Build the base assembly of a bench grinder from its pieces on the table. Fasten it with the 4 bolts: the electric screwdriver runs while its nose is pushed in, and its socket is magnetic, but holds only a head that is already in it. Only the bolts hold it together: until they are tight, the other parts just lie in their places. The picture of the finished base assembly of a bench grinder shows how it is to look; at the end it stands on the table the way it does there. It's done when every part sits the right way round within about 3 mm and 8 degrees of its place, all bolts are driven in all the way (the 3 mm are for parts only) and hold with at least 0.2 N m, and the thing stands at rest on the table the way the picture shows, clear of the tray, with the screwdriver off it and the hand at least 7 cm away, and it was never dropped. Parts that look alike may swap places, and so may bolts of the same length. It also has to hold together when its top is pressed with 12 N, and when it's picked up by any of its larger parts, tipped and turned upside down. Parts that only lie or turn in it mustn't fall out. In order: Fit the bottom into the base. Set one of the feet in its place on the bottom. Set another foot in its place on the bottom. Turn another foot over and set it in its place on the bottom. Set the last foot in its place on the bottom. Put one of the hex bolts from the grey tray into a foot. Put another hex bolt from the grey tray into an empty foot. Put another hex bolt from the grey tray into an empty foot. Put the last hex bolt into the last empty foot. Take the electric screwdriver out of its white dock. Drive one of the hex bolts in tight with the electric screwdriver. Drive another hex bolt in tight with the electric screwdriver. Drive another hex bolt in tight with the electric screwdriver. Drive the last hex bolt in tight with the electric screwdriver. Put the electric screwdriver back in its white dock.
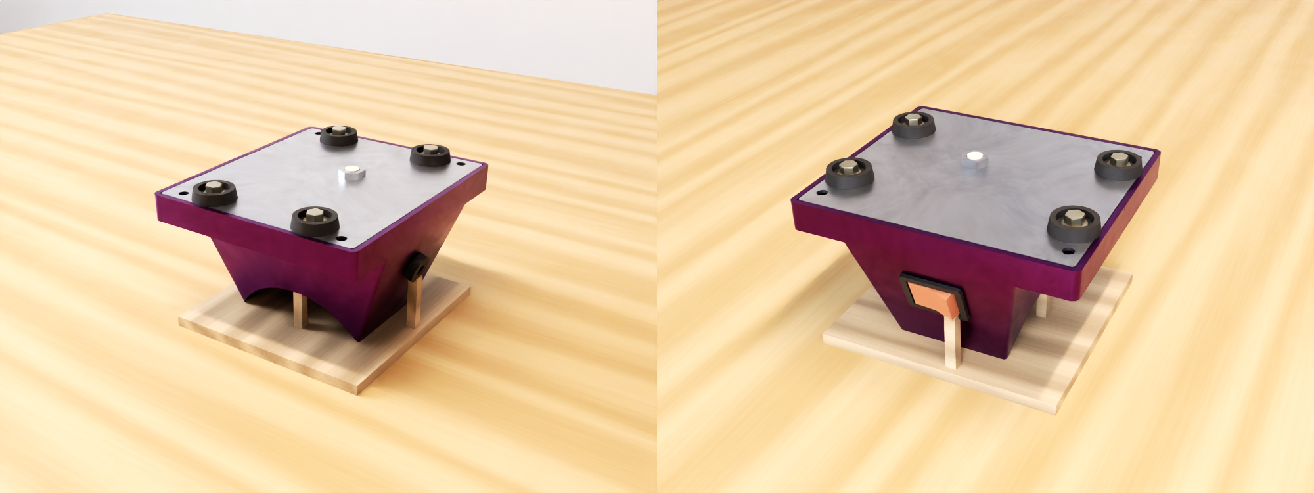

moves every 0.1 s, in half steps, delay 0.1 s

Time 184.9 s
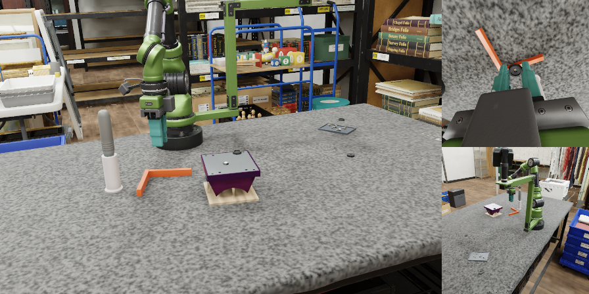C519 R458585503500600500481500402023e455487571

R597502457
R598502454
R598502454
R597502452
R595504453
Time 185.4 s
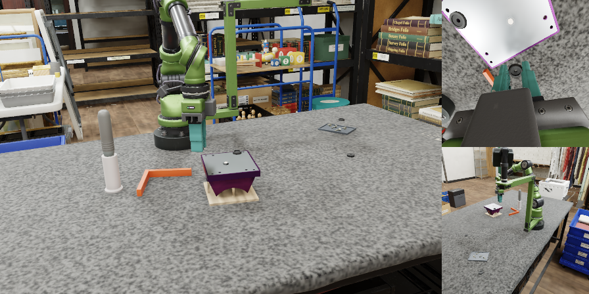C519 R484585491500600500481500402023e462492558

R594504451
R585504455
R574504460
R554504470
R535502481
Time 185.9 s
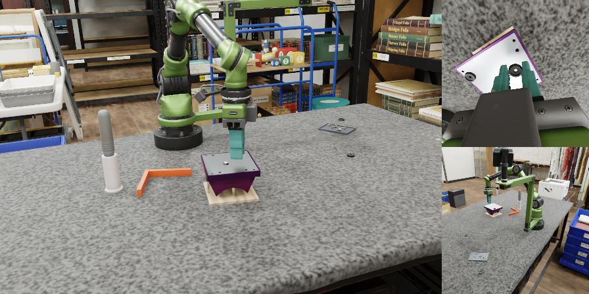C519 R507586480500600500481500402023e472502545

R517500490
R506500495
hold
hold
hold
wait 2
